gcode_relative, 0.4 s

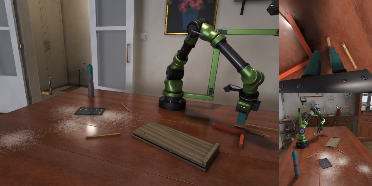R 210 343 59, -35 7 -93, -84 42 35, 27. Camera 1030 119 371, -91 -30 -27, -32 95 3

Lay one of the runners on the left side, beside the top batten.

G91 G1 X-38.8 Y-7.1 Z-24.8 A-3.6 B-18.1 C0.2 S23.8
